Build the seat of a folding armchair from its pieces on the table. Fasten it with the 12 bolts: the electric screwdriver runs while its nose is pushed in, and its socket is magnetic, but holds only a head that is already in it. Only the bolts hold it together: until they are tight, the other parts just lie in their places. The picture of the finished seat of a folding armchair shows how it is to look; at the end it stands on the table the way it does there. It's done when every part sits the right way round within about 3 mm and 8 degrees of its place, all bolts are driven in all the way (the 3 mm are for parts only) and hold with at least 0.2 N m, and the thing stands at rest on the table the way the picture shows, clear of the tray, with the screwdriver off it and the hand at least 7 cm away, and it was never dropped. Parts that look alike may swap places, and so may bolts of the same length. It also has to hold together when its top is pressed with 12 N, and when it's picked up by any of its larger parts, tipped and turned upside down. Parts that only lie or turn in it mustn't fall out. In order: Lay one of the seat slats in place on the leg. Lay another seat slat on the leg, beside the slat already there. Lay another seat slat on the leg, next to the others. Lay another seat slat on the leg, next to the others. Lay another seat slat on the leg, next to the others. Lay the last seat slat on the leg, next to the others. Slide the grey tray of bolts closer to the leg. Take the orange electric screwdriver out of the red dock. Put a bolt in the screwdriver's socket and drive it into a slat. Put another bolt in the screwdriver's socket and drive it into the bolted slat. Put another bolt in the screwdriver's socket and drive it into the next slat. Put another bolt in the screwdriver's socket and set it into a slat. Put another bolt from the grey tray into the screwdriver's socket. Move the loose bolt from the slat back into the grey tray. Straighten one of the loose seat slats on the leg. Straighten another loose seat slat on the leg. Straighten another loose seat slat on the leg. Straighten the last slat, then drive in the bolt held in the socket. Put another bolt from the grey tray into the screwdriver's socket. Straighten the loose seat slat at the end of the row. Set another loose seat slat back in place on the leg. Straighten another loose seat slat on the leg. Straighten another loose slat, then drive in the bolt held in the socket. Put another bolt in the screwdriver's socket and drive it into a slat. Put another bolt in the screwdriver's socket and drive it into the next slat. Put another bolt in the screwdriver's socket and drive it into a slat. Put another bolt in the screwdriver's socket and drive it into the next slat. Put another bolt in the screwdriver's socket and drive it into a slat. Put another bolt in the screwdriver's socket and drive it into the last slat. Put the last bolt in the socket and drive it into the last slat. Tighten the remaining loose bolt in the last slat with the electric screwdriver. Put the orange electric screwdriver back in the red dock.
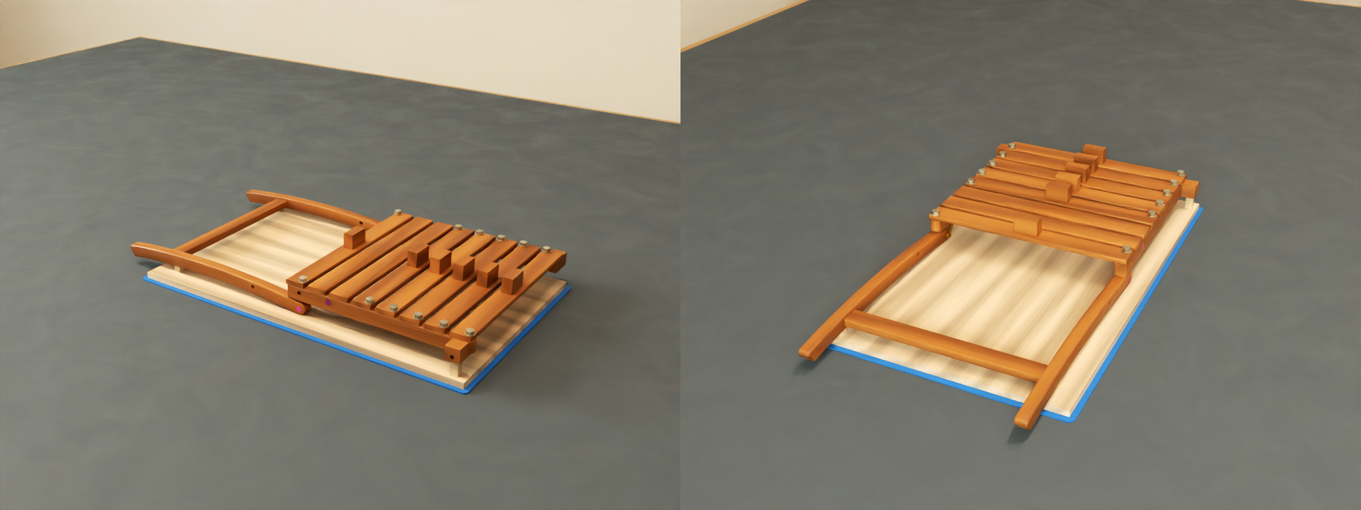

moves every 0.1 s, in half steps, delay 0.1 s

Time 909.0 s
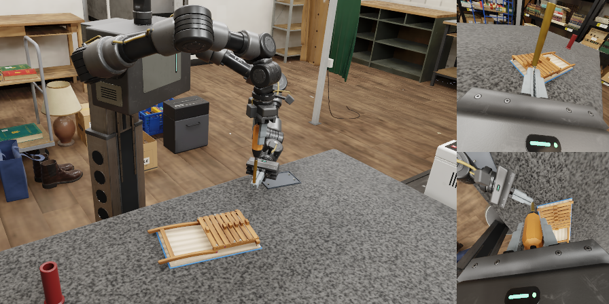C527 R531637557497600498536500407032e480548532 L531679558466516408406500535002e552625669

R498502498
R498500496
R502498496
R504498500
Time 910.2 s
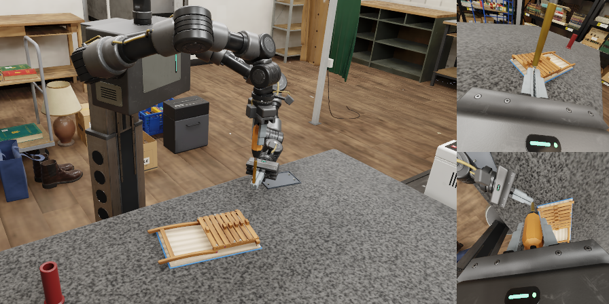C527 R531638557497600499536500407032e480548532 L531680558466517408406500535002e552625670

R494500501
R494500495
R498502496
R502502498
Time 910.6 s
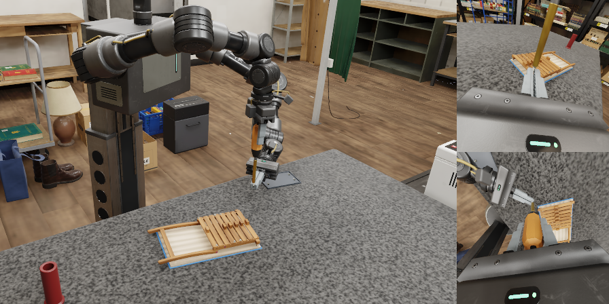C527 R530638558498600499536500407032e480548531 L531680558466517408406500535002e552625669

R502500496
R503500494
hold
hold
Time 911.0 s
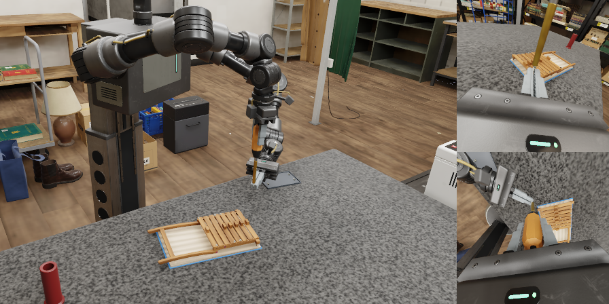C527 R531638557497600499536500407032e480548531 L531680558466517408406500535002e552625669

hold
R500500500
hold
hold
hold
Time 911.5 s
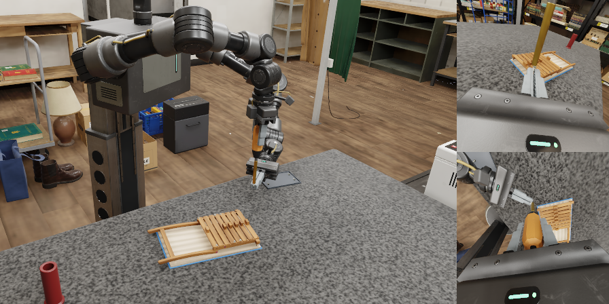C527 R531638557497600499536500407032e480548531 L531680558466517408406500535002e552625669

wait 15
R497494506
R497488512
R497490512
R497496506
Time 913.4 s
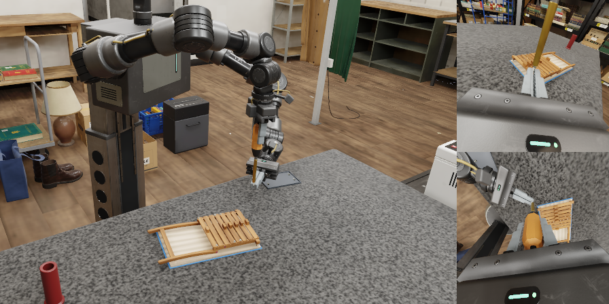C527 R531637558497600498536499407032e480547532 L531679558465516408406500535002e552625669

R500502500
R502502496
R502502496
R502500500
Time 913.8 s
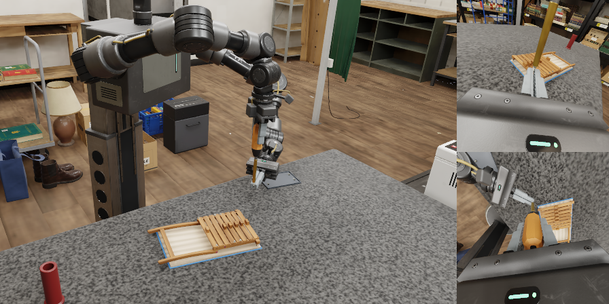C527 R531637558497600499536500407032e480548532 L531679558466516408406500535002e552625670

R498498504
R494498503
R496498498
R501500494
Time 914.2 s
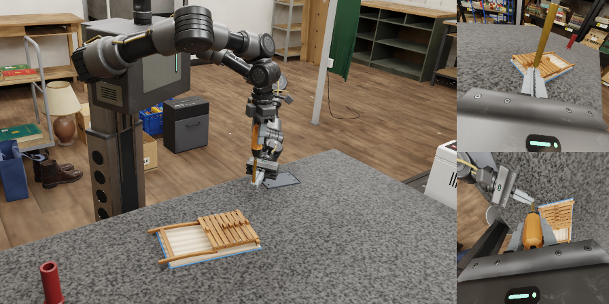C527 R530638558497600499536500407032e480548531 L531679558466516408406500535002e552625670

R504500498
R504500504
R499500506
R496500504
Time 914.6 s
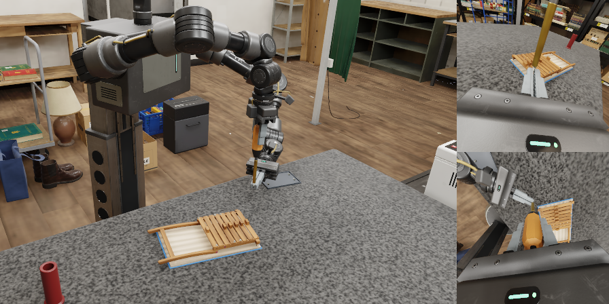C527 R531638558497600498536499407032e480548532 L531680558466517408406500535002e552625670

R496500498
R499500494
hold
R500502500
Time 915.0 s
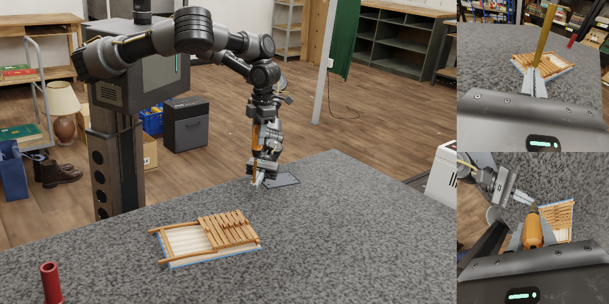C527 R531638558497600499536500407032e480549531 L531680558466517408406500535002e552625669

R500502500
R502500496
R503500494
hold
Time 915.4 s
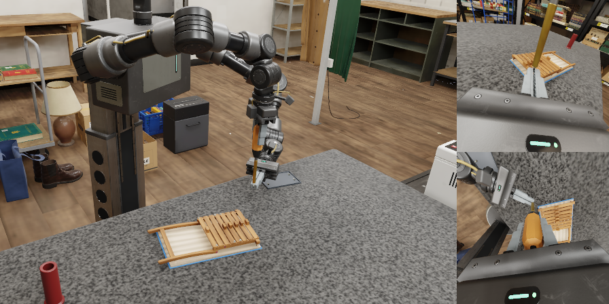C527 R531638558497600500536501407032e480549531 L531680558466517408406500535002e552625669

hold
hold
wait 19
R500500500
R500500504
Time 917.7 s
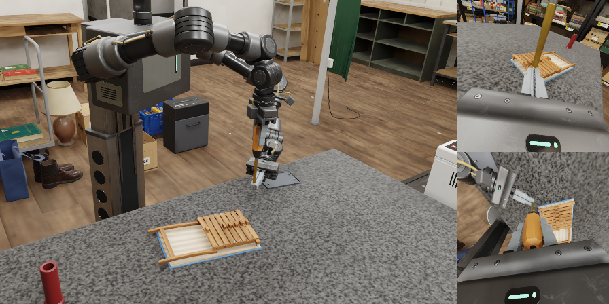C527 R531638557497600500536501407032e480549531 L531680558466517408406500535002e552625669

R499502506
R499508506
R500510504
R498508502
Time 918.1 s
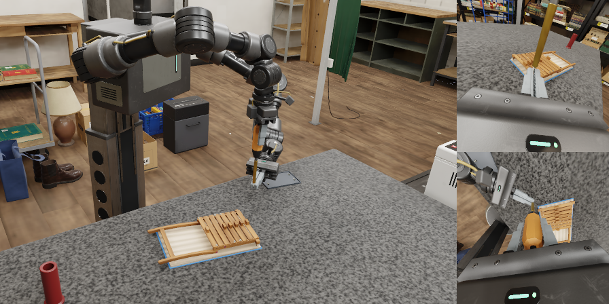C527 R531639558497600499536500407032e481549532 L531680558466517408406500535002e552625669

R498506500 L498494498494500501500
L498490498485500505500
L496490498479500508500
L496490496475500510500
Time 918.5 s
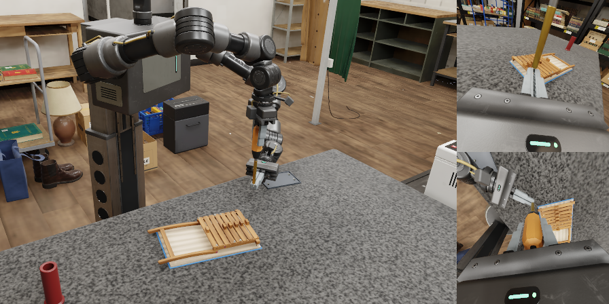C527 R531639558497600499536500407032e481549532 L531679558465510407406500535002e550629670

L496490496479500508500
L498494500487500505500
R500502502
R498496500
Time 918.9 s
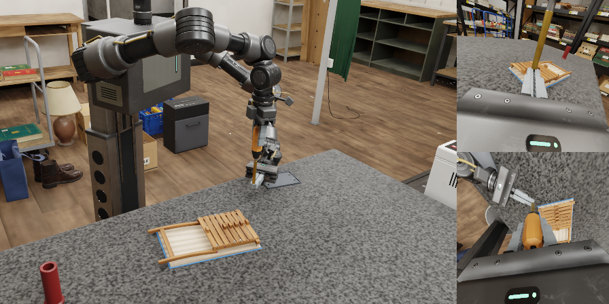C527 R531639558497600498536500407032e481549532 L530679557465500406406500535002e547634669

R498494500
hold
hold
hold
hold
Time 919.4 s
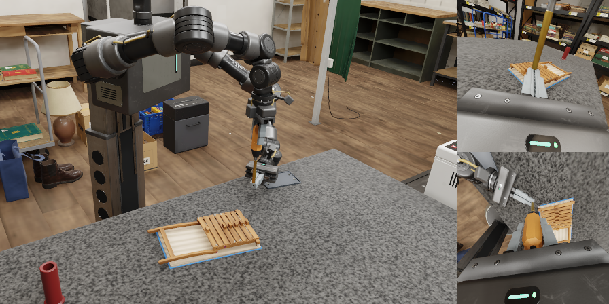C527 R531638558497600498536500407032e480549532 L530678557465500406406500535002e547634669

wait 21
L500498500500500500514
L500498500500500500511
hold
hold
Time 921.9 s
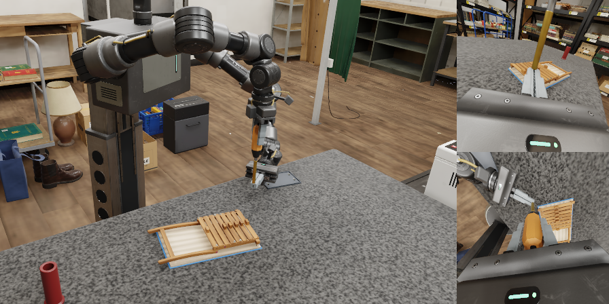C527 R531638558497600498536500407032e480549532 L530678557465500406406500535002e547634669

hold
hold
R500494500 L500500504
R500484500 L502502516
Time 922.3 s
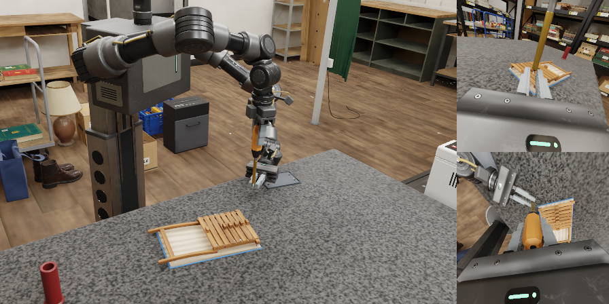C527 R531638558497600499536500407032e480549532 L530678557465500406406500535013e547634670

R498476496 L509508531502500500496
R495478485 L516512544508498497500
R491490467e483488484 L521510548521494492500
R488508440 L525508551538490486500
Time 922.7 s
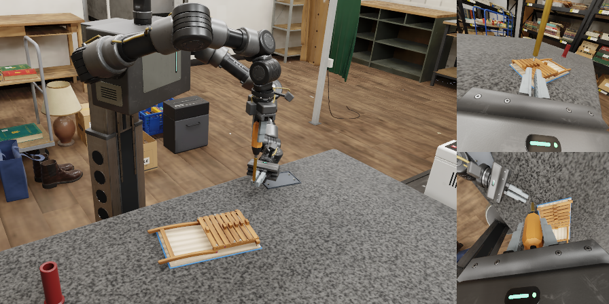C527 R530635555497600498536499407032e478546530 L533680565467507406406500533007e550630676

R484522422 L527508551552486483500
R481528410 L527506555562484482500e542388540
R479532407 L528506561566482483500
R477530407 L528506565568482485500e524402517
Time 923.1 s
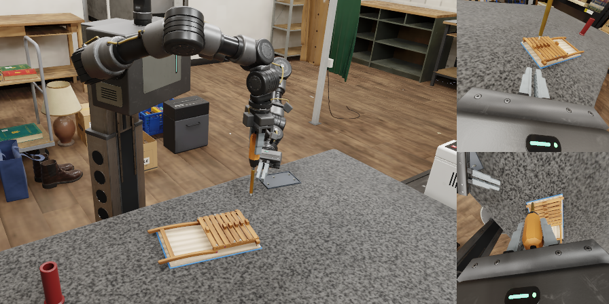C527 R527640538497600499536500407032e473549520 L539681576480546413403499522007e559609684

R477528407 L529508567568480487500
R479528409 L534508566567476491500
R482530416 L532512565567474493500
R487534426 L529516567567472497500
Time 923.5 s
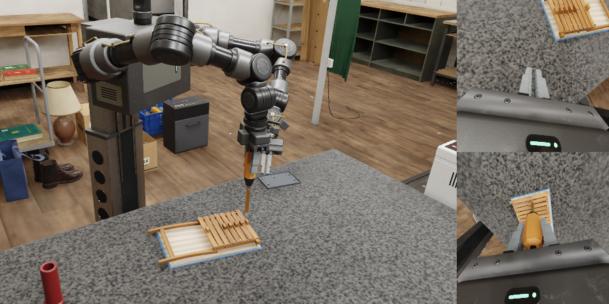C527 R523647520497600499536500407032e468553511 L545683589495580441400499507007e562592680

R494532441e491536473 L527520569566470501500
R496528461 L527522571564466502500e490466419
R496520478 L525522571564464506500
L523524571561462510500
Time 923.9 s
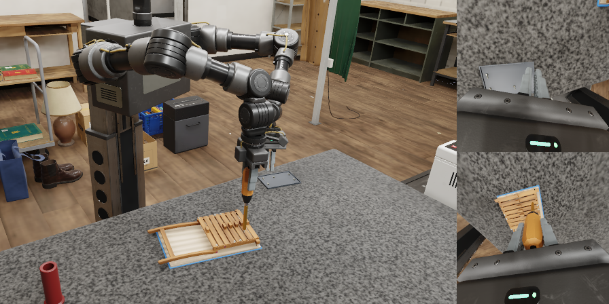C527 R522653511497600499536500407032e467558507 L549687602503597474401499487007e561584669

L523520569561462514500
L517522566557464518500
L512520558551468517500
L506522545539474516500
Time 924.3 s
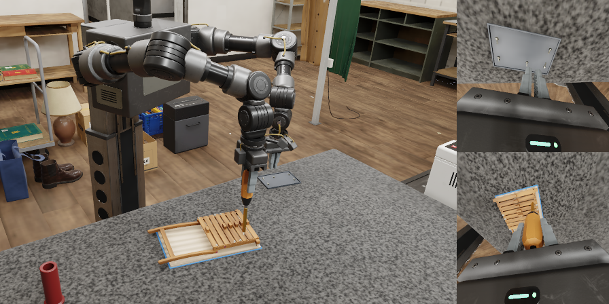C527 R522653511497600499536500407032e466560506 L554692617492598517408499461007e557585653

L501522530525482511500
L498524516
L497522506
L500514500502500500500
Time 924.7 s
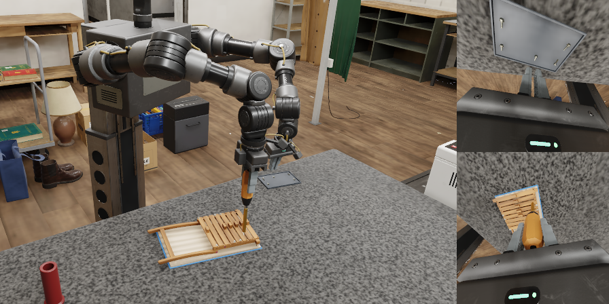C527 R522653511497600499536500407032e466560506 L554696621486595527411500454007e556589649

L500506500
L500502500500500500500
L498500500
hold
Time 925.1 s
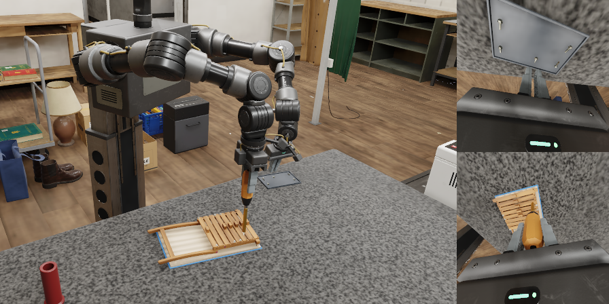C527 R522653511497600499536500407032e466560506 L554697621485595527411500454007e555591648

hold
hold
hold
hold
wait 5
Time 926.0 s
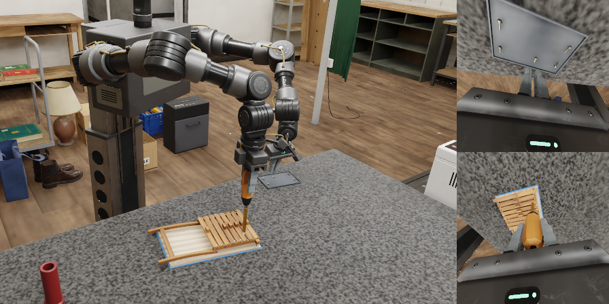C527 R522653511497600499536500407032e466560506 L554697621486595527411500454007e555591648

hold
hold
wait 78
R502498498 L500504500
R507500495 L502512496
